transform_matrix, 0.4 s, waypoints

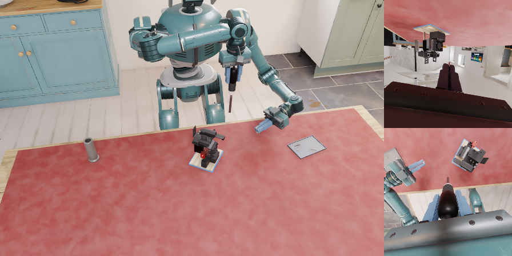R 367 108 354, -1 0 -100, 13 -99 0, 34. L 432 222 127, 35 -90 -25, 94 31 16, 3. Base. Camera 1342 -214 1029, -73 12 -68, 17 99 -1
right matrix: 0.992 0.126 -0.009 0.367 0.126 -0.992 0.000 0.108 -0.009 -0.001 -1.000 0.354; gripper: 0.034
left matrix: 0.062 0.936 0.345 0.432 0.289 0.314 -0.904 0.222 -0.955 0.156 -0.251 0.127; gripper: 0.003
base: 0.000 0.000 0.000

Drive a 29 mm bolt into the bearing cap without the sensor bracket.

right matrix: 0.944 0.329 -0.001 0.357 0.329 -0.944 0.000 0.148 -0.001 -0.001 -1.000 0.310; gripper: 0.000
left matrix: -0.027 0.872 0.489 0.370 0.074 0.490 -0.869 0.168 -0.997 0.012 -0.078 0.098; gripper: 0.006
